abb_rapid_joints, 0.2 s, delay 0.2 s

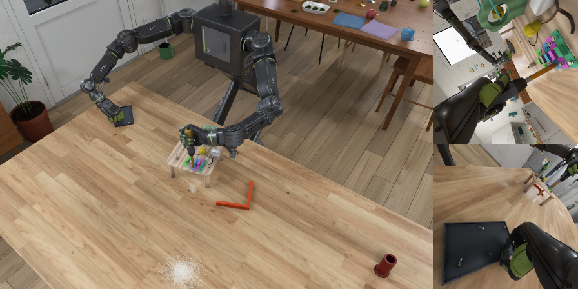R joints 82 34 -114 40 -34 76 71, 551 -289 767, 0 0 -100, -16 99 0, 0, tips 18 39 106, 19 52 108, 7 44 68, -10 40 60, -21 40 54. L joints 60 38 -30 57 114 -75 -150, 661 243 993, 83 -47 -30, 51 85 8, 0, tips 65 -96 79, 21 -31 74, 5 -28 61, -11 -28 56, -27 -35 65. Torso joints 358. Base. Camera 1253 895 1890, -55 -43 -71, -60 80 -2
T_ROB_R: MoveAbsJ [82.2,34.4,-113.8,39.7,-33.7,75.8,70.9], vmax, fine, tool0;
T_ROB_R: g_MoveTo 0.0;
T_ROB_R: Set_thumb [17.8,38.9,105.8];
T_ROB_R: Set_index [19.1,52.0,107.8];
T_ROB_R: Set_middle [6.8,43.9,67.6];
T_ROB_R: Set_ring [-9.6,40.3,60.5];
T_ROB_R: Set_little [-21.3,39.7,54.4];
T_ROB_L: MoveAbsJ [60.0,38.1,-30.2,57.5,114.3,-74.9,-150.0], vmax, fine, tool0;
T_ROB_L: g_MoveTo 0.0;
T_ROB_L: Set_thumb [64.9,-95.9,78.8];
T_ROB_L: Set_index [21.0,-31.2,73.8];
T_ROB_L: Set_middle [5.2,-28.3,61.3];
T_ROB_L: Set_ring [-10.8,-27.7,55.8];
T_ROB_L: Set_little [-27.3,-35.0,65.1];
Set_torso [357.9];
Set_base [0.0,0.0,0.0];

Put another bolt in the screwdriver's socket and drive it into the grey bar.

T_ROB_R: MoveAbsJ [83.3,35.0,-113.9,41.0,-33.9,76.0,71.8], vmax, fine, tool0;
T_ROB_R: Set_thumb [17.8,40.2,105.1];
T_ROB_R: Set_index [19.1,50.4,107.1];
T_ROB_R: Set_middle [6.8,43.9,67.5];
T_ROB_R: Set_ring [-9.6,41.1,60.9];
T_ROB_R: Set_little [-21.3,40.2,55.0];
T_ROB_L: MoveAbsJ [59.6,38.0,-30.0,57.4,114.4,-74.8,-150.5], vmax, fine, tool0;
T_ROB_L: Set_thumb [63.5,-96.0,79.5];
T_ROB_L: Set_index [21.3,-31.4,69.8];
T_ROB_L: Set_middle [5.2,-29.6,59.6];
T_ROB_L: Set_ring [-10.9,-28.8,52.9];
T_ROB_L: Set_little [-27.3,-35.5,63.0];
Set_base [-0.1,0.0,0.0];
